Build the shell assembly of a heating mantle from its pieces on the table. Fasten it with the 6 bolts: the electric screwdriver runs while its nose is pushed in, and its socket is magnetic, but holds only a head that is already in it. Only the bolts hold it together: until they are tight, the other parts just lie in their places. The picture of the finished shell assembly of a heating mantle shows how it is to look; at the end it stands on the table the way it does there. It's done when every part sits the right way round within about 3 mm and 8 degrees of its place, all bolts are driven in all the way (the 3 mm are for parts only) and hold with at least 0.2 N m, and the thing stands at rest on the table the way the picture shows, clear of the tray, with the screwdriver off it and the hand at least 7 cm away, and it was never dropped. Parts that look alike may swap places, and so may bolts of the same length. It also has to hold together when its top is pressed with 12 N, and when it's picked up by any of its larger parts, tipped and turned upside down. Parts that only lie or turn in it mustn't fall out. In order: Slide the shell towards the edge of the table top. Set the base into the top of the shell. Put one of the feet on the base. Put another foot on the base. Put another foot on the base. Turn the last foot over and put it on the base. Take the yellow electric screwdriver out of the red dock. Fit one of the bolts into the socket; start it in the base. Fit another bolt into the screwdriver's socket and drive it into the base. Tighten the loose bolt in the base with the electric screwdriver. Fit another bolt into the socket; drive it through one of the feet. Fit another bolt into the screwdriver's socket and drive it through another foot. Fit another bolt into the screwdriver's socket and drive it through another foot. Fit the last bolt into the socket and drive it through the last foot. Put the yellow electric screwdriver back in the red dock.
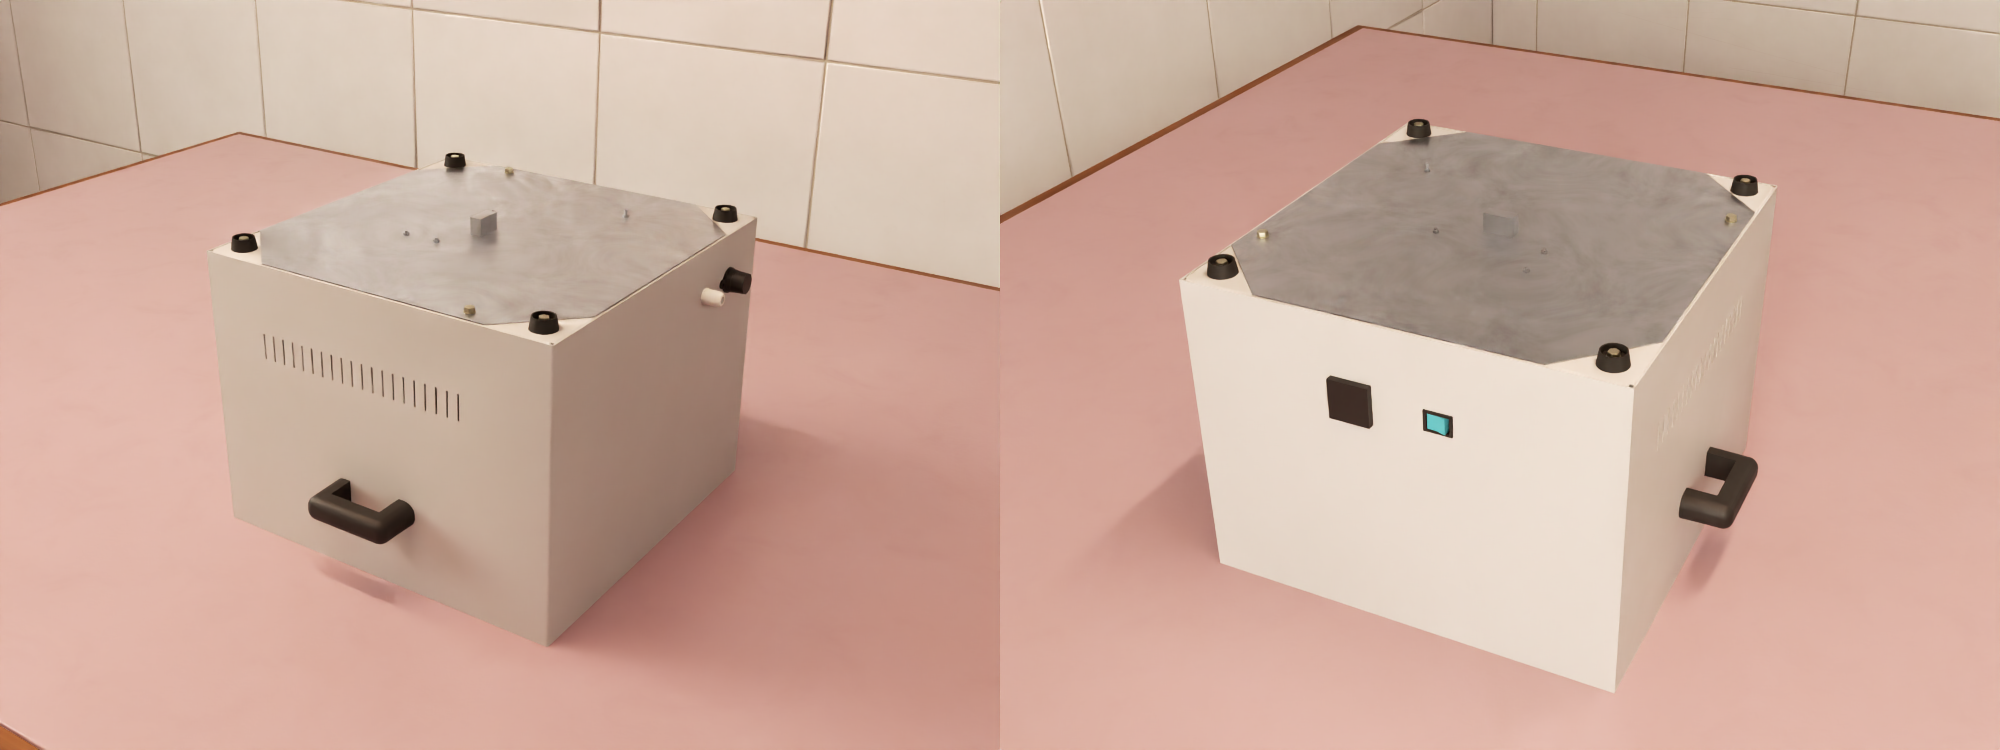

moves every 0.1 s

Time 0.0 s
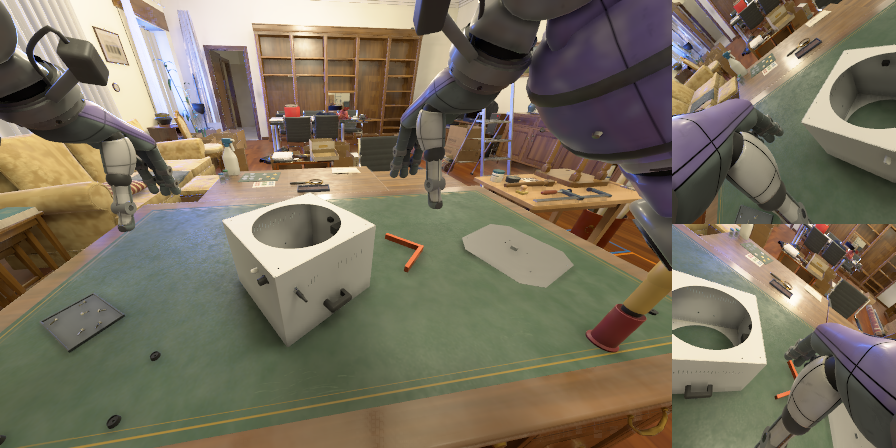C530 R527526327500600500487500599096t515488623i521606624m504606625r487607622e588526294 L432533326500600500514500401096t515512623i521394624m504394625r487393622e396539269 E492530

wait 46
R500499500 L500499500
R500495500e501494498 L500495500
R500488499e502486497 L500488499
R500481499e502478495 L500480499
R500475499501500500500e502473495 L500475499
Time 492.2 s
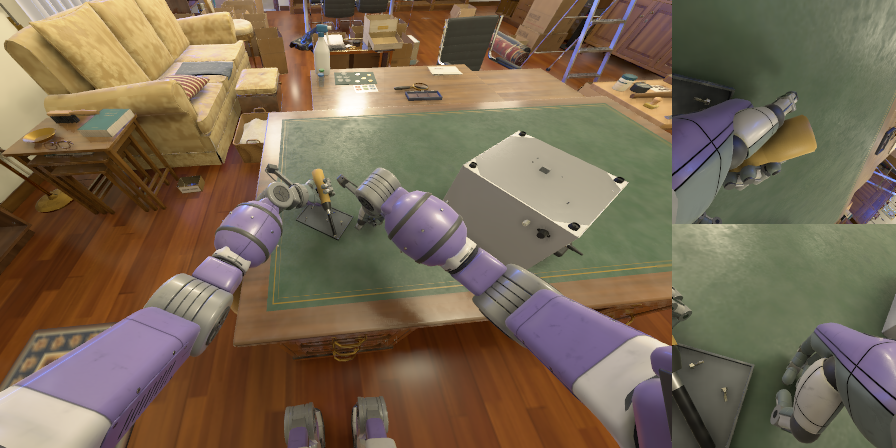C554 R518632347469595491563528572001t517535607i518559608m506543574r490541566e569588277 L500617380583487554505405470000t566404579i521467582m505472565r488470561e444587274 E495554

L502503503497496507500
L502502501498497505500r500499497
L502500499499498503500
L500501500498496506500i501500492r500499497
L500503502497495508500e499498502
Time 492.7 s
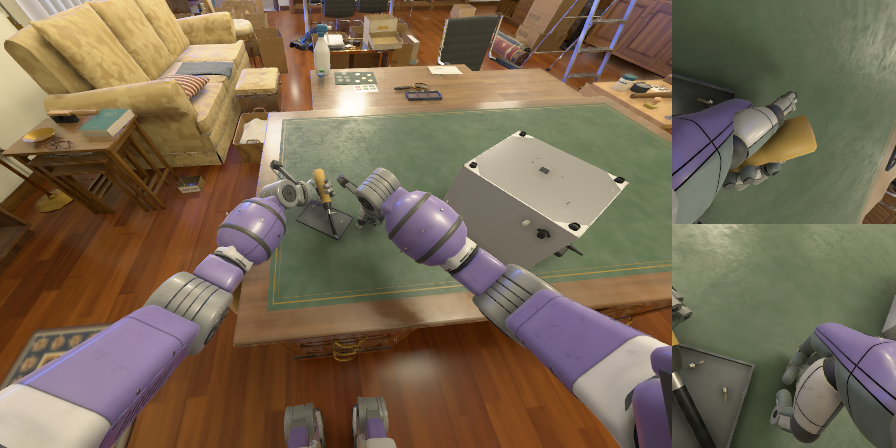C554 R518632347469595491563528572001t517535607i518559608m506543574r490541566e569588277 L500619381582498558517405474000t565404579i521468581m505473565r488470561e444587275 E495554

L501502501
L501501500498497503500r500499497
L499503501497496505500
L500503502497495508500
L501500500
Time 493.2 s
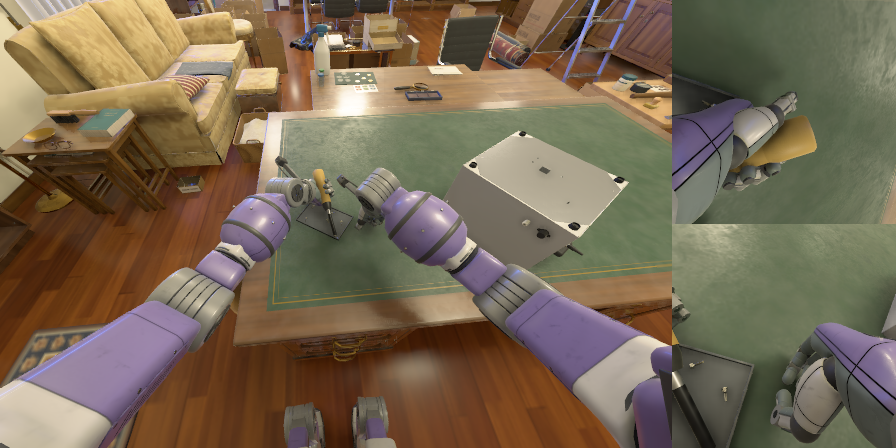C554 R518632347469595491563528572001t517535607i518559608m506543574r490541566e569588277 L499620381578509562527406478000t565404579i521468581m505473565r488470560e445586276 E495554

L501499498r500499497
hold
hold
hold
hold
hold
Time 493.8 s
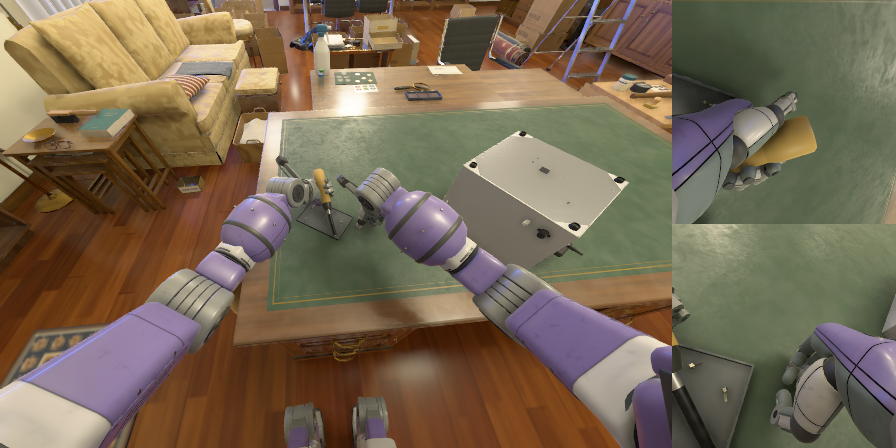C554 R518632347469595491563528572001t517535607i518559608m506543574r490541566e569588277 L499620381578509562528407478000t565404579i521468581m505473565r488471560e445586275 E495554

hold
hold
hold
hold
hold
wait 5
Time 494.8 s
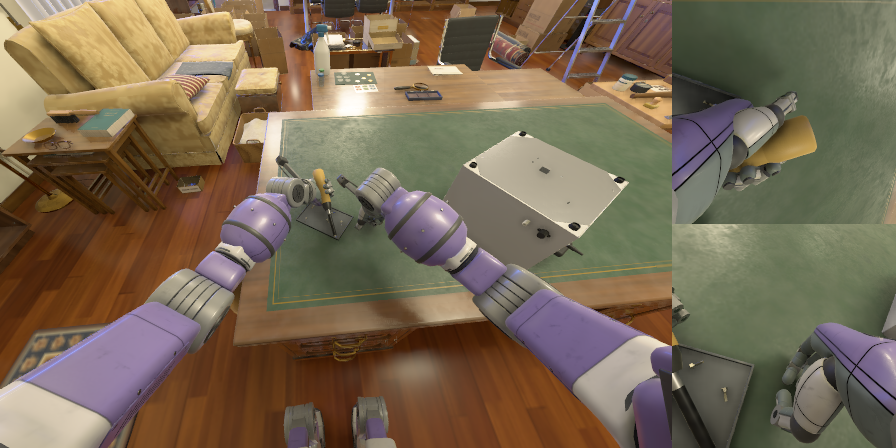C554 R518632347469595491563528572001t517535607i518559608m506543574r490541566e569588277 L499620381578509562528407478000t565404579i521468581m505473565r488471560e445586275 E495554

hold
hold
hold
hold
hold
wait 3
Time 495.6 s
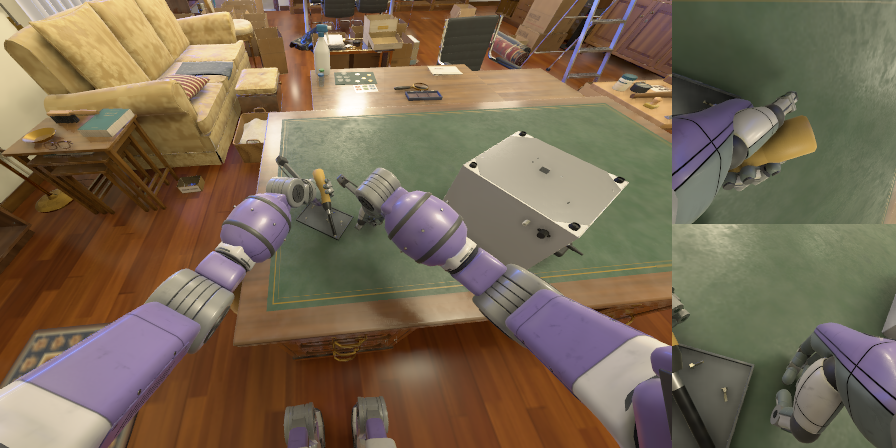C554 R518632347469595491563528572001t517535607i518559608m506543574r490541566e569588277 L499620381578509562528407478000t565404579i521468581m505473565r488471560e445586275 E495554

hold
hold
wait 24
L501500500
L501499501
L500498503
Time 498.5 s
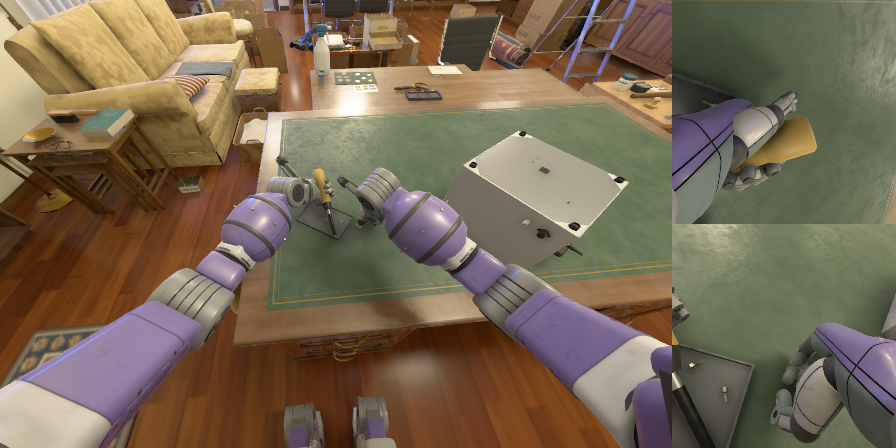C554 R518632347469595491563528572001t517535607i518559608m506543574r490541566e569588277 L499620381578509562528407478000t565404579i521468581m505473565r488471560e445586276 E495554

L499497504
L499496505
L498495506
L498493508
L497492509
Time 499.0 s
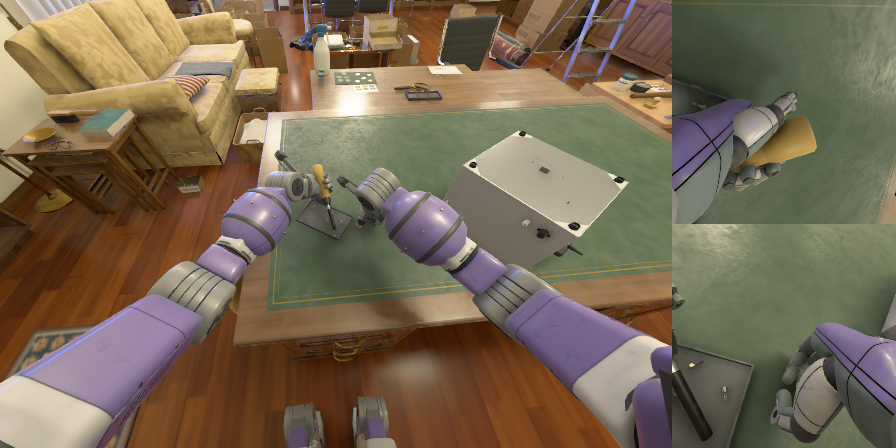C554 R518632347469595491563528572001t517535607i518559608m506543574r490541566e569588277 L499618385578508563528406478000t565404579i521468581m505473565r488471560e446584278 E495554

L497493508
hold
hold
hold
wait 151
L498497501
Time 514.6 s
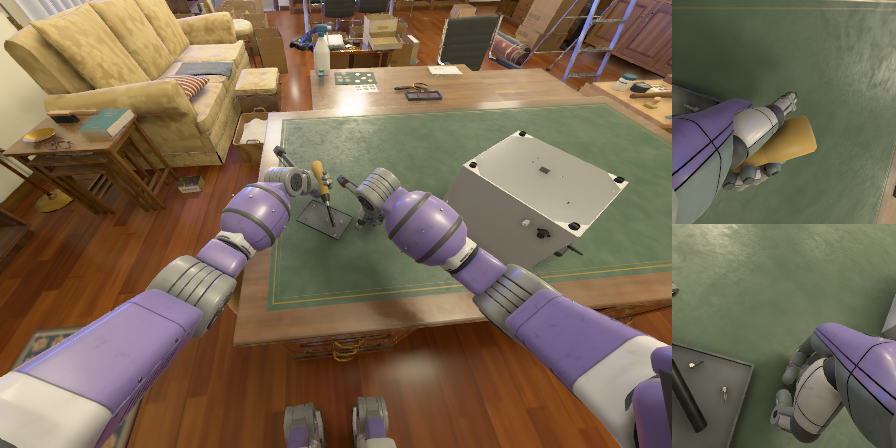C554 R518632347469595491563528572001t517535607i518559608m506543574r490541566e569588277 L498616386578509563528406478000t565404579i521468581m505473565r488471560e446582279 E495554

L491489502
L483480504
L475472505500501500500
L469468507501502499500
L464469508501503497500
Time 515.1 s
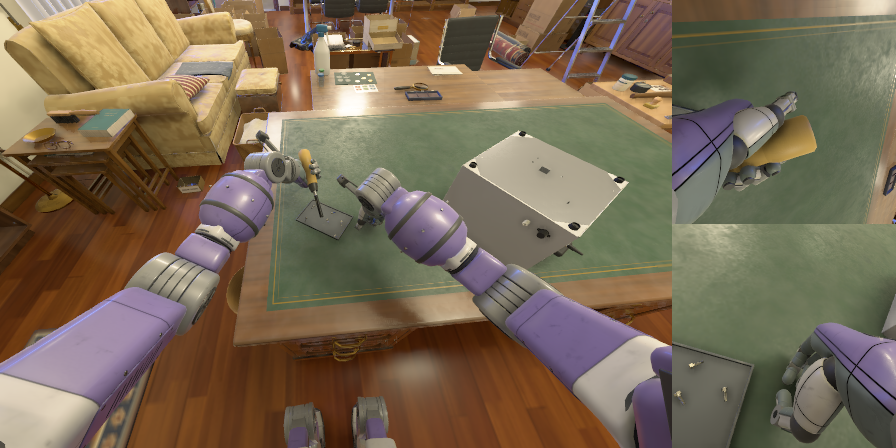C554 R518632347469595491563528572001t517535607i518559608m506543574r490541566e569588277 L488606388578508562527406477000t565404579i521468581m505473565r488471560e439580280 E495554

L461473509501503496500e476486505
L460473509502504496500
L460473510502504496500
L462474509502504496500
L463474509502504496500
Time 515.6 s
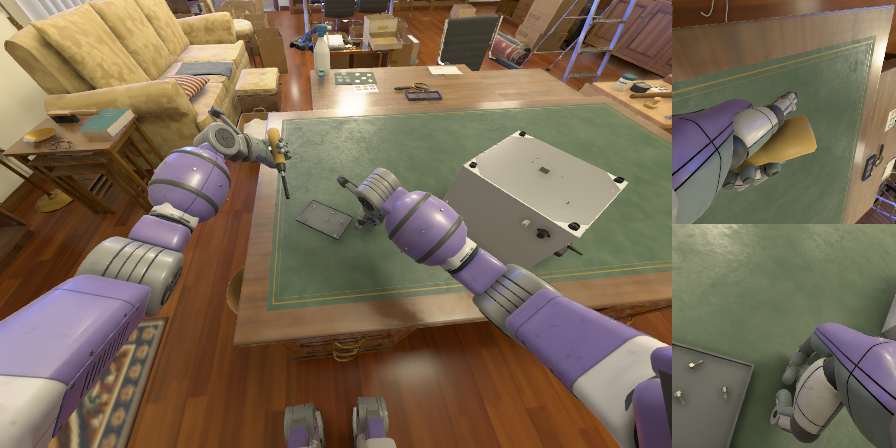C554 R518632347469595491563528572001t517535607i518559608m506543574r490541566e569588277 L468592393582499557518406473000t565404579i521468581m505473565r488471560e428573284 E495554

L467476507502503496500
L475482505501502497500
L486491503
hold
hold
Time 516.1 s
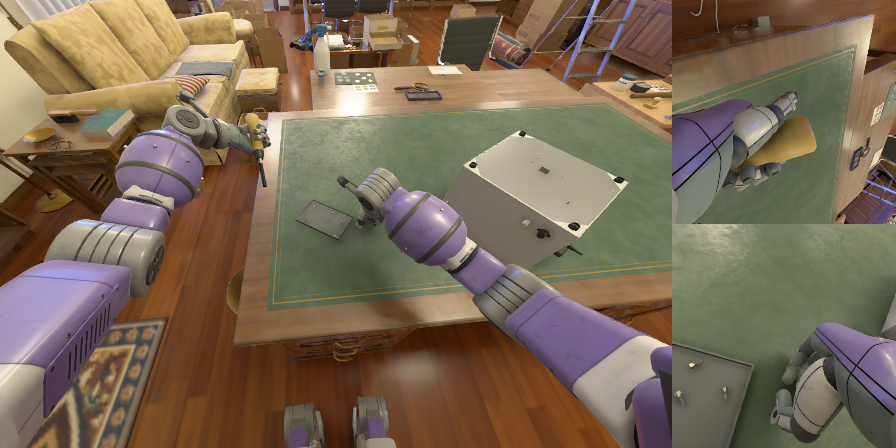C554 R518632347469595491563528572001t517535607i518559608m506543574r490541566e569588277 L457584395584494554512405470000t565404579i521468581m505473565r488471560e425567286 E495554

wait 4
L500499500
R500499500500499500500t500498500i500502500
R498492502501495499500
R495485504503490498500
R492484506504482496500e506489510
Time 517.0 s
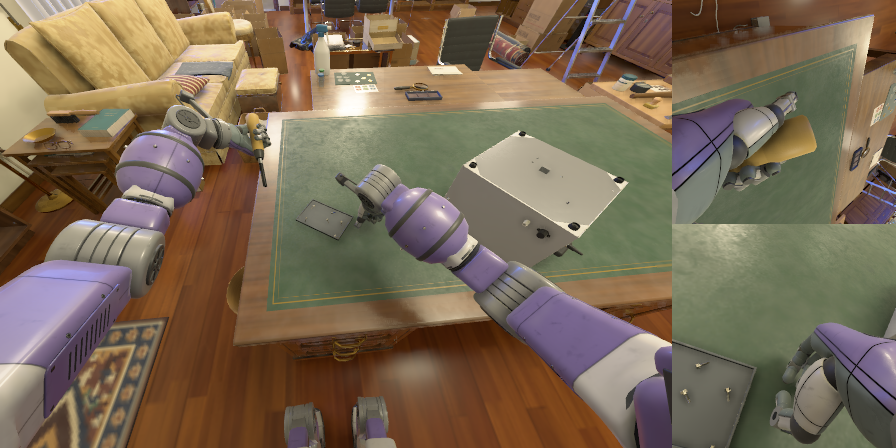C554 R518629348471595490558526577004t517533607i518561608m506543574r490541566e569586278 L457584395584494554513405470000t565404579i521468581m505473565r488471560e425567286 E495554

R490488508505477494500
R490491509506475494500
R490493508507474494500
R489493508507473494500
R489494508507473494500
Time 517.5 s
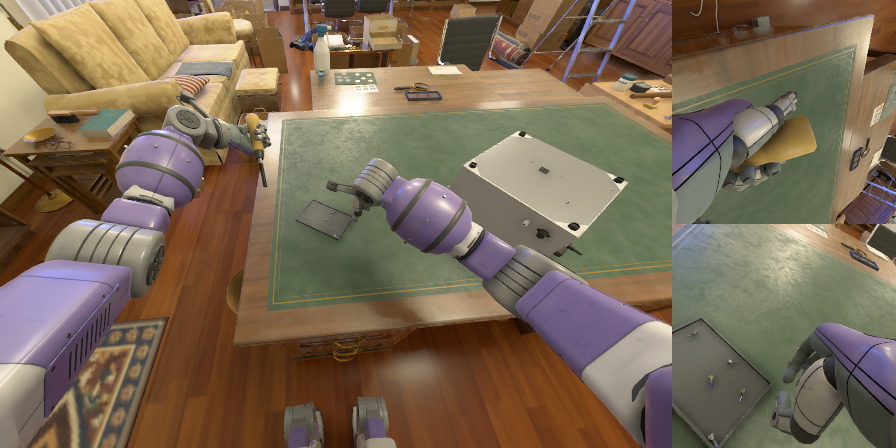C554 R513624352487599491519511597004t517533607i518561608m506543574r490541566e572581283 L457584395584494554513405470000t565404579i521468581m505473565r488471560e425567286 E495554

R490495509506474494500
R490495508506475494500
R491494507506478495500e505489508
R492496505505482496500
R496498503503490498500
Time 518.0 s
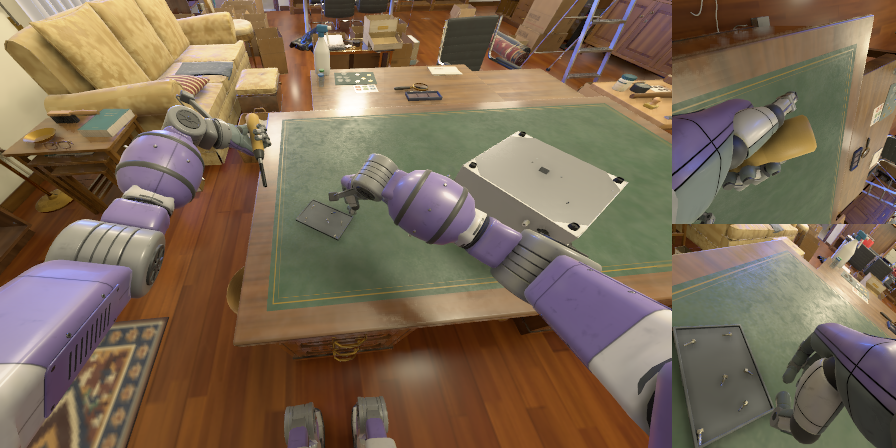C554 R508622356500600499478501598004t517533607i518561608m506543574r490541566e574577287 L457584395584494554513405470000t565404579i521468581m505473565r488471560e425567286 E495554

R499499501
hold
hold
hold
hold
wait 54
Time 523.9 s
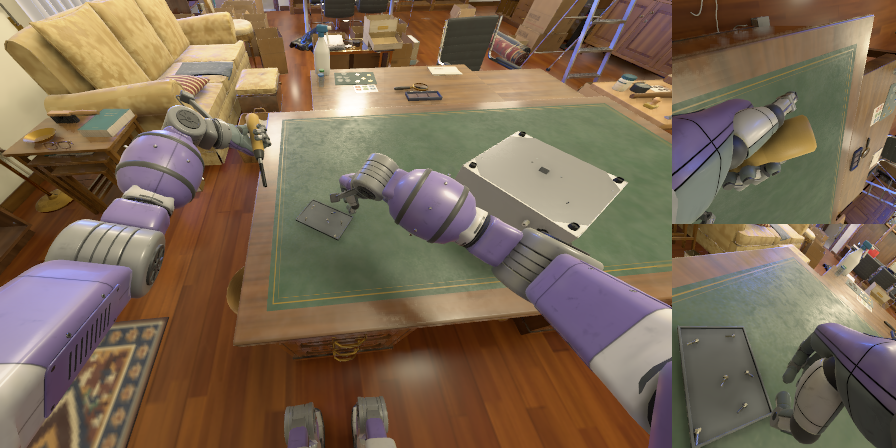C554 R508622357500600500475500597004t517533607i518561608m506543574r490541566e574576287 L457584395584494554513405470000t565404579i521468581m505473565r488471560e425567286 E495554

R499499499500498500500t500504500i500496500
R498495496500493500500t500505500i500494500
R497493492500487500500
R495496488499480500500i501494500
R494501486499475500500i501495499
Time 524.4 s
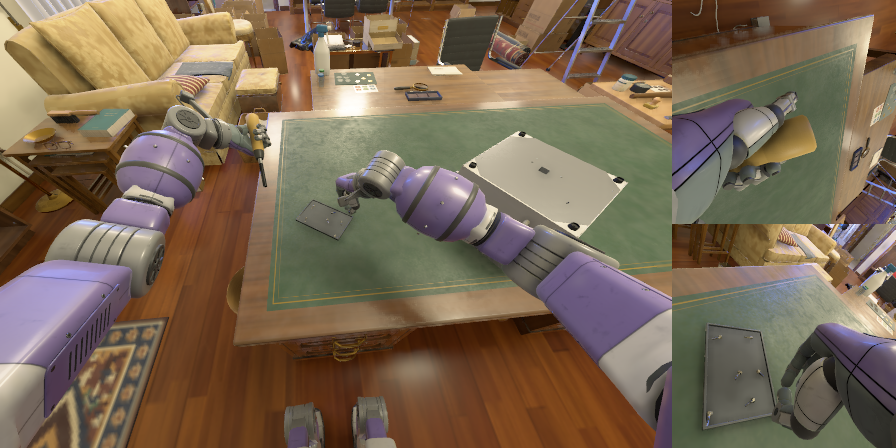C554 R506620353500600499454501589000t517538607i519554609m506543574r490541566e577574287 L457584395584494554513405470000t565404579i521468581m505473565r488471560e425567287 E495554

R493504485500473500500t500501500
R493506484500472500500t500502499
R493508484499473501500t500504500
R493509483499472501500t500505500i500499500
R492510482500472501500t500501499i500498499
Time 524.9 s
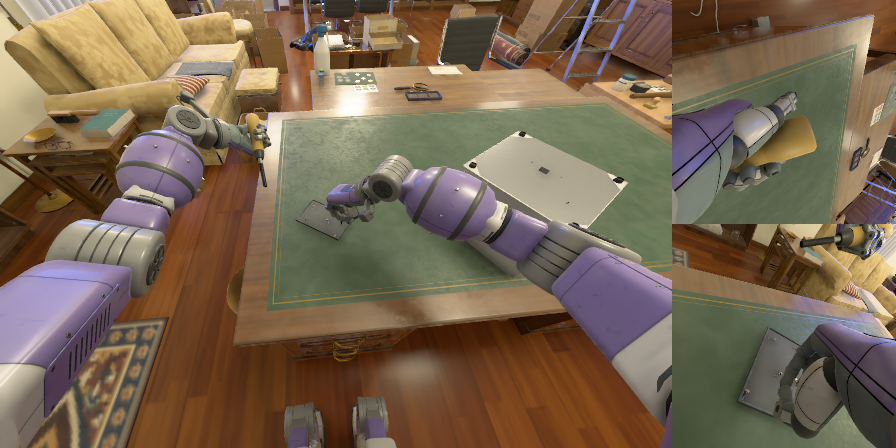C554 R502624344500600499417500555000t517541607i519552608m506543574r490541566e581572287 L457584395584494554513405470000t565404579i521468581m505473565r488471560e425567286 E495554

R492512482500473500500t501503497i501495497m500500498r500500498
R492514483500475500500t501504497i501494497m500500497r500500497
R492514485499478500500m500500497
R496514491499486500500m500500497r500500497
R499512497500494500500m500500497r500500497
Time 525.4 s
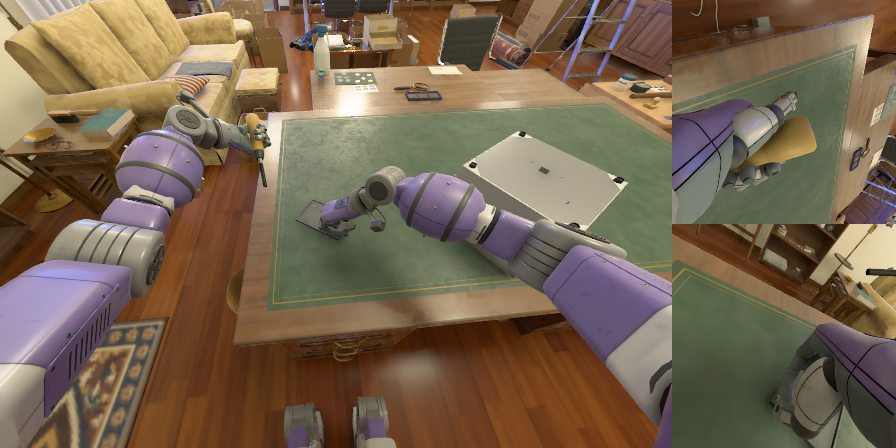C554 R499631337500600499403501523000t517540606i519551608m506543570r490541562e579572288 L457584395584494554513405470000t565404579i521468581m505473565r488471560e425567286 E495554

R500508499500498500500m500500497
Rm500500497r500500497
Rm500500497
Rm500500497r500501497
Rm500500497
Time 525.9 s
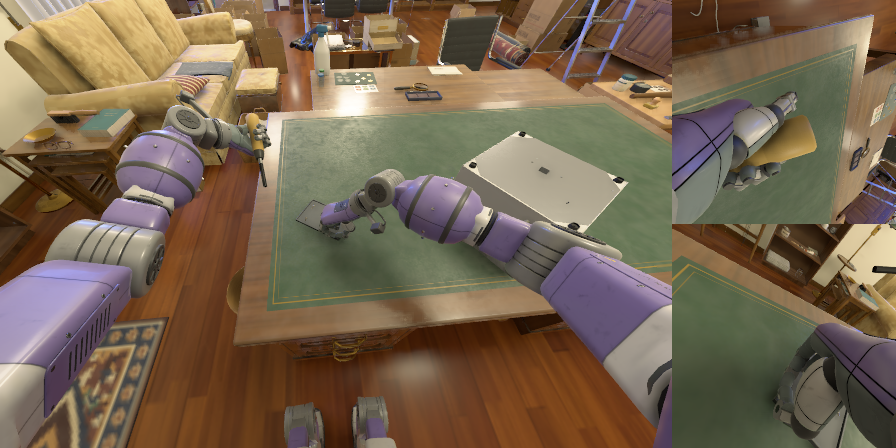C554 R499632337500600499402500521000t517540606i519551608m506543565r490541558e578573288 L457584395584494554513405470000t565404579i521468581m505473565r488471560e425567286 E495554

Rm500501498r500501498
Rm500501498r500501498
hold
Rm500501499r500501499
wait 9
R500501499
R501504499
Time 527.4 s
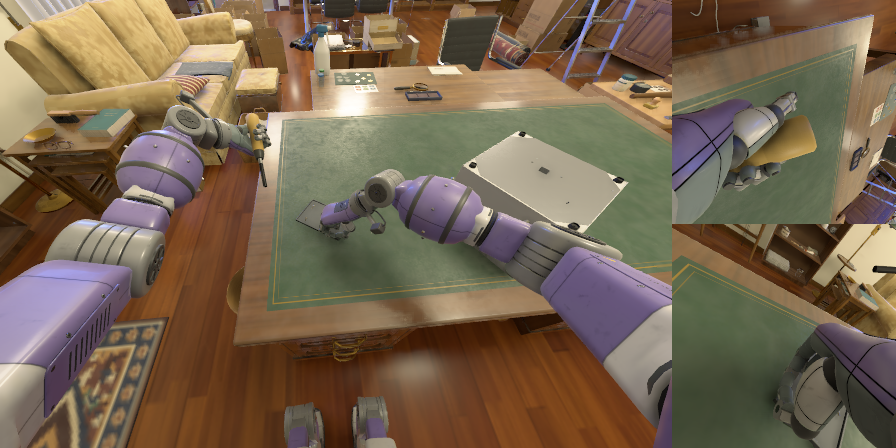C554 R499633337500600499402500522000t517540606i519551608m506545563r490543556e578573288 L457584395584494554513405470000t565404579i521468581m505473565r488471560e425567286 E495554

R501506499
R501505499
R500503499
R500502499
R500501500
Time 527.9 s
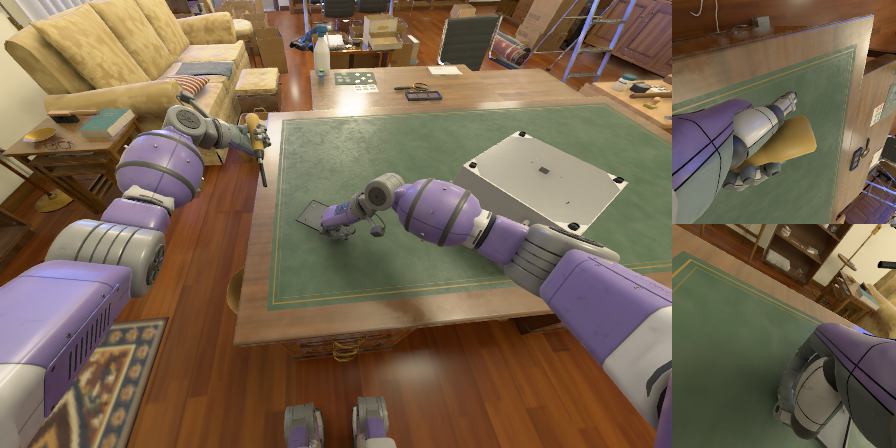C554 R499635337500600499402500522000t517540606i519551608m506545563r490543556e578574287 L457584395584494554513405470000t565404579i521468581m505473565r488471560e425567286 E495554

R500501502
R500500503
R500500503
R500500503
R499499504
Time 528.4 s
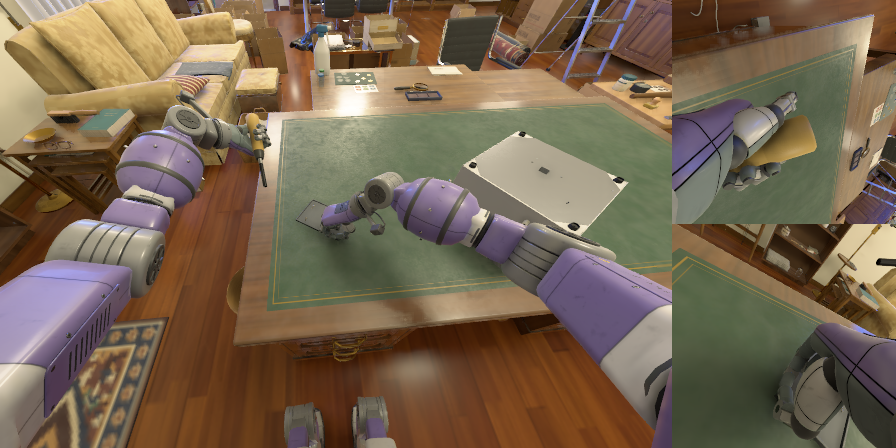C554 R499635338500600499402500522000t517540606i519551608m506545563r490543556e577574288 L457584395584494554513405470000t565404579i521468581m505473565r488471560e425567286 E495554

R499499504
R500500503
R500500503e500497503
R500499503
R500499504
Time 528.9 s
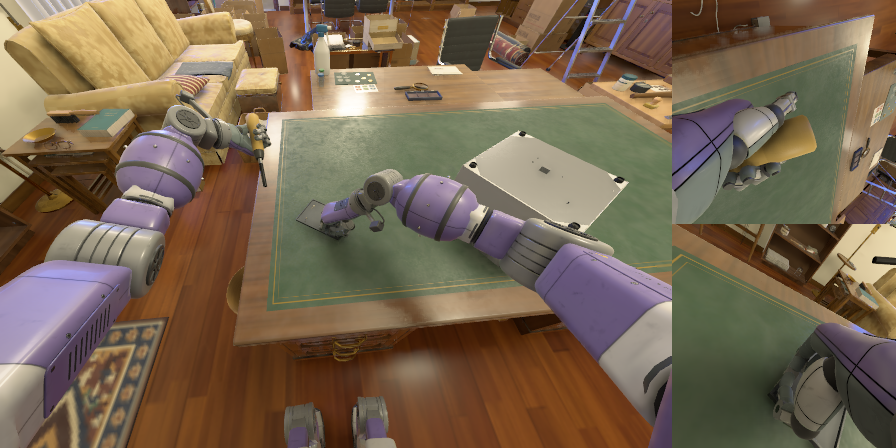C554 R499634340500600499402501522000t517540606i519551608m506545563r490543556e576573289 L457584395584494554513405470000t565404579i521468581m505473565r488471560e425567286 E495554

R500500504
R500501504
R500503505
R499503507
R500502507
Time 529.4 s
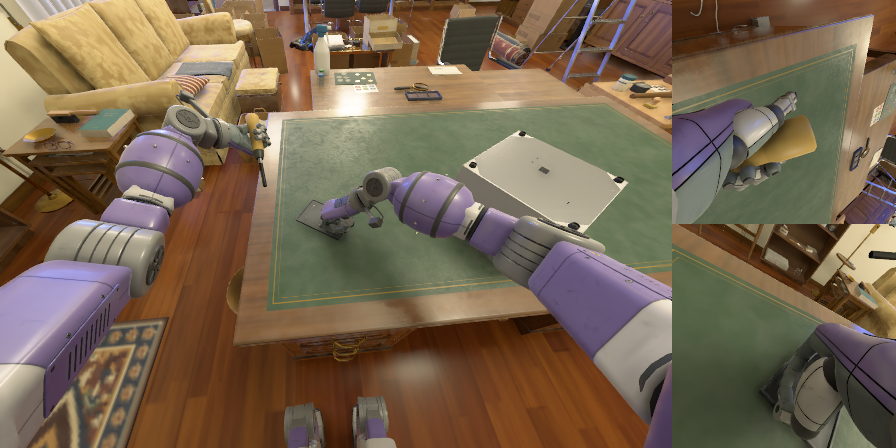C554 R499635343500600499402500522000t517540606i519551608m506545563r490543556e574573290 L457584395584494554513405470000t565404579i521468581m505473565r488471560e425567287 E495554

R500502507
R500502507
R500502507
R501502507
R500502507
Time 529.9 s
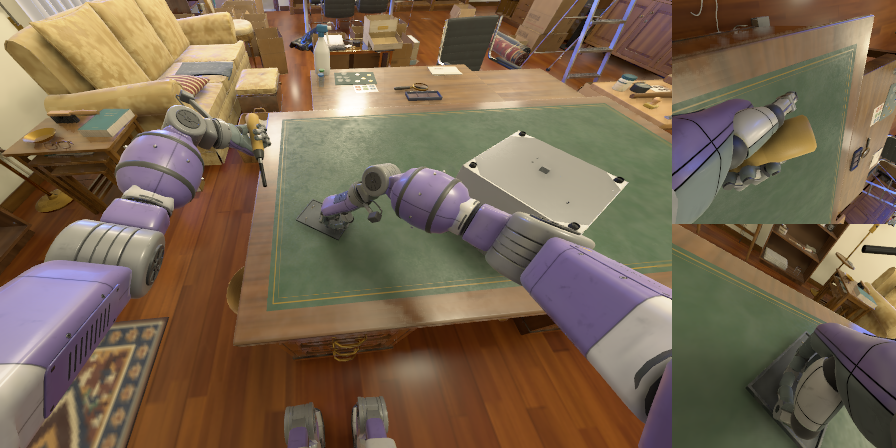C554 R499635347500600499402500522000t517540606i519551608m506545563r490543556e571572292 L457584395584494554513405470000t565404579i521468581m505473565r488471560e425567287 E495554

R500502507
R500502507
R500502507
R500502507
R500502507
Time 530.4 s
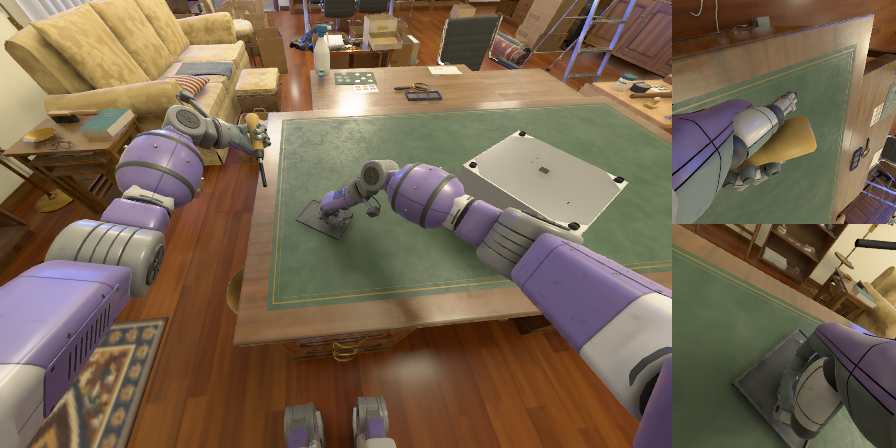C554 R498635351500600499402500522000t517540606i519551608m506545563r490543556e568572293 L457584395584494554513405470000t565404579i521468581m505473565r488471560e425567287 E495554

R500502506
R500502505
R500501502
R501499499
R501495497
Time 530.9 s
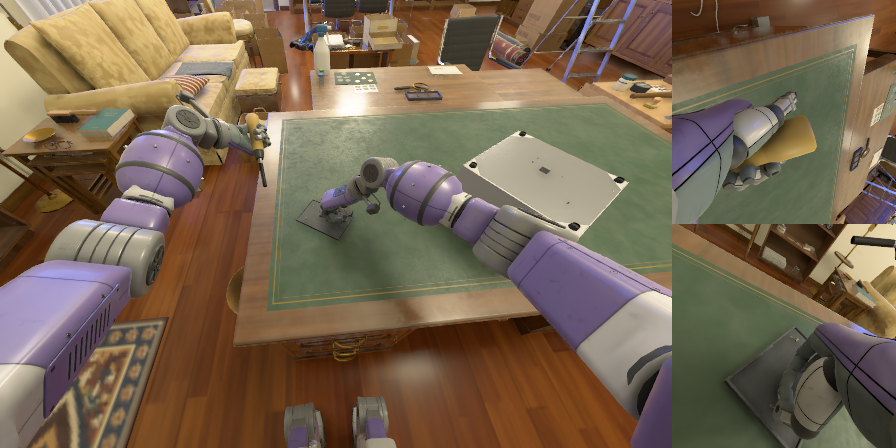C554 R499634352500600499402500522000t517540606i519551608m506545563r490543556e567571294 L457584395584494554513405470000t565404579i521468581m505473565r488471560e425567286 E495554

R500489497
R500489499
hold
R500499500
hold
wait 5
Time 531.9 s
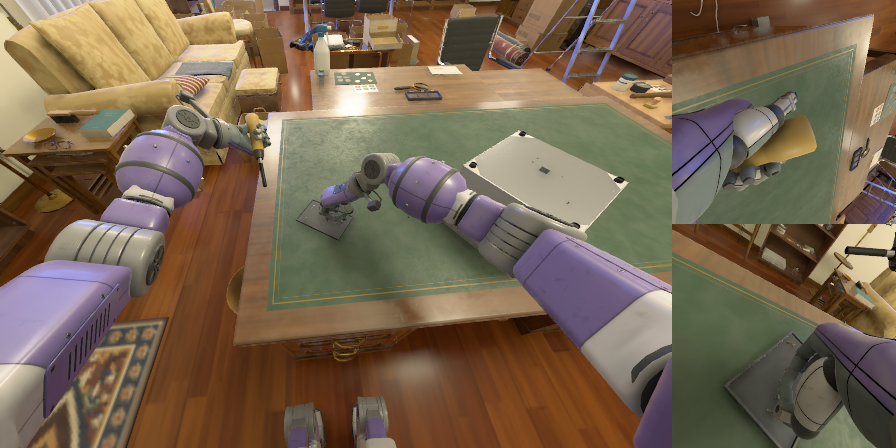C554 R498631351500600499402500522000t517540606i519551608m506545563r490543556e568570294 L457584395584494554513405470000t565404579i521468581m505473565r488471560e425567286 E495554

R501493500500503500500t501503498i501498498m500500502r500500502
R503485501500508500500t500498499i499504499m500499505r500499505
R505484503501515500500t500493501i498509500m500498508r500497509
R507488504501521500500t500492502i499510501m500500507r500498508
R507492504500524500500t500495501i499507501m500500503e515497495
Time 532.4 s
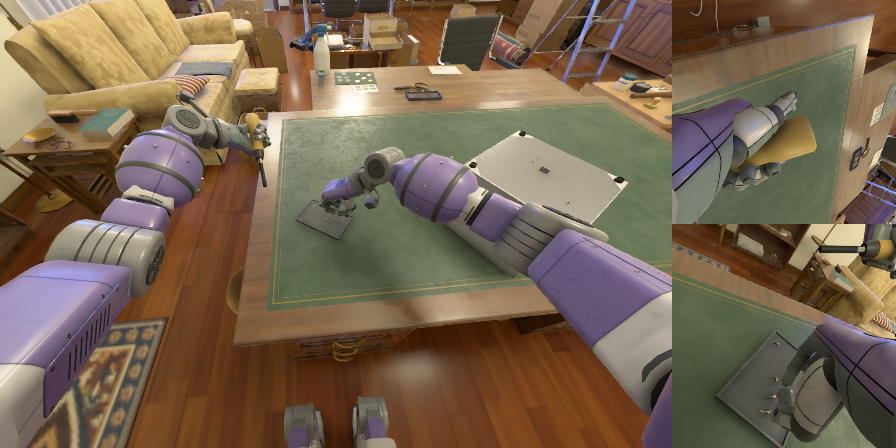C554 R500626352500600500409501541001t517535607i518558608m507543570r490540564e574569293 L457584395584494554513405470000t565404579i521468581m505473565r488471560e425567286 E495554

R507494504500524501500m500500502r500500502
R507495504500525500500m500499503r500500501
R507497503500525500500
R507496504500525500500
R507496504500525500500
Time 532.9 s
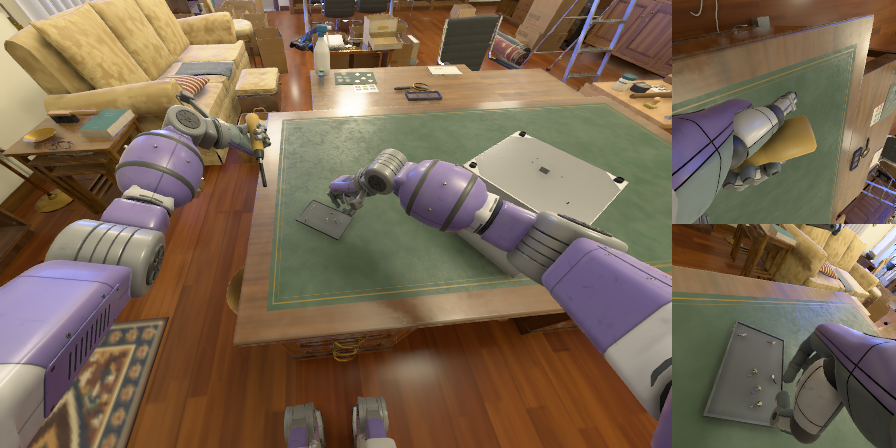C554 R504623355500600499435500576004t517533607i518561608m507543574r490540566e578570290 L457584395584494554513405470000t565404579i521468581m505473565r488471560e425567286 E495554

R507497504500526500500
R507497504501525500500
R507498503501522500500
R505498503500518500500
R503499502500511500500
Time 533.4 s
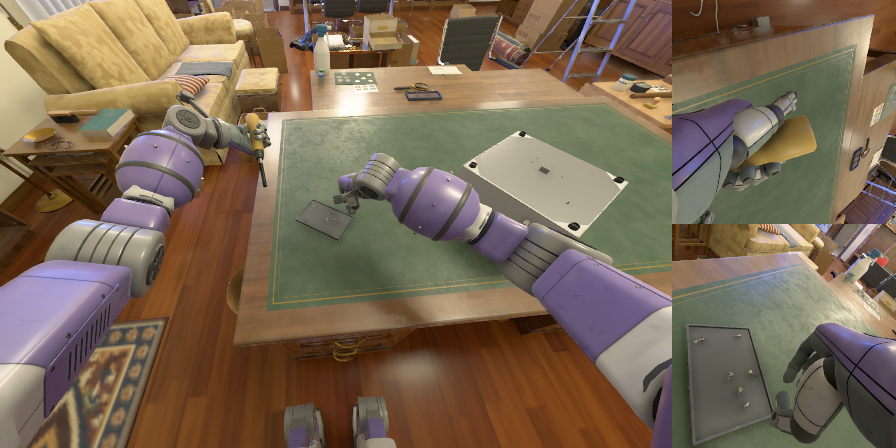C554 R507622357499600500472500596004t517533607i518561608m507543574r490540566e575575288 L457584395584494554513405470000t565404579i521468581m505473565r488471560e425567286 E495554

hold
hold
hold
hold
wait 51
R498496499500506500500
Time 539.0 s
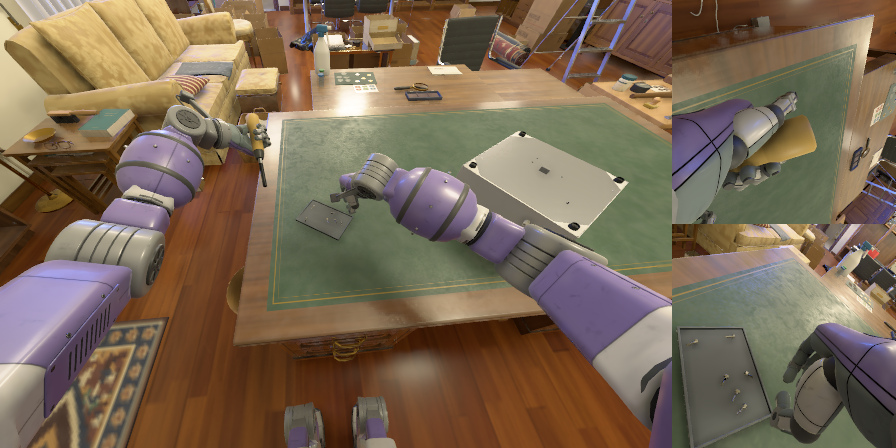C554 R508622357500600500476500597004t517533607i518561608m507543574r490540566e575575288 L457584395584494554513405470000t565404579i521468581m505473565r488471560e425567286 E495554

R495493497500513500500e491501504
R491494495500521500500
R490498494500528500500
R488502493499532500500
R488504493499532499500
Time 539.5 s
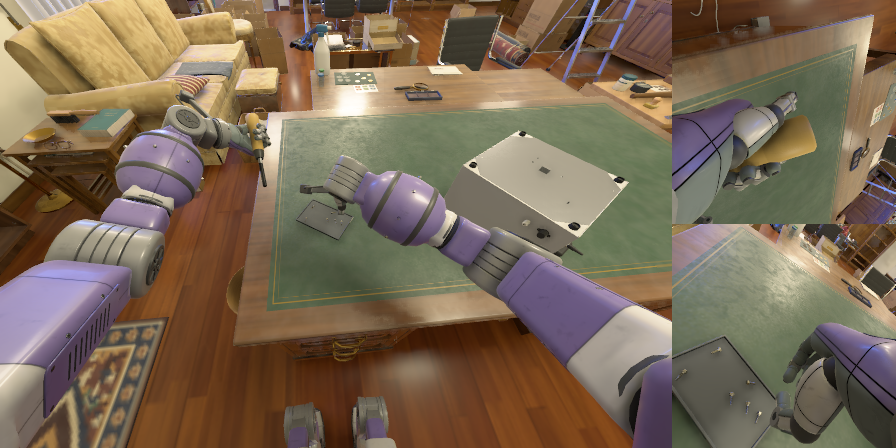C554 R503620354499600499521501598004t517533607i518561608m507543574r490540566e564578289 L457584395584494554513405470000t565404579i521468581m505473565r488471560e425567286 E495554

R488506492500533499500
R487506491500534499500e458505501
R487509491500532499500
R486512492500531499500
R490518493500524500500
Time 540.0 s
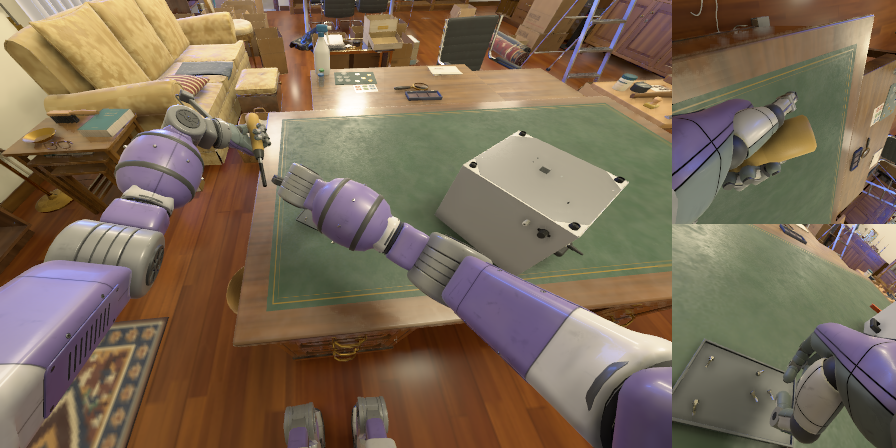C554 R496625350500600499571501570004t517533607i518561608m507543574r490540566e542581289 L457584395584494554513405470000t565404579i521468581m505473565r488471560e425567286 E495554

R495521496500513500500
R499516498
R499507499
hold
R500500500
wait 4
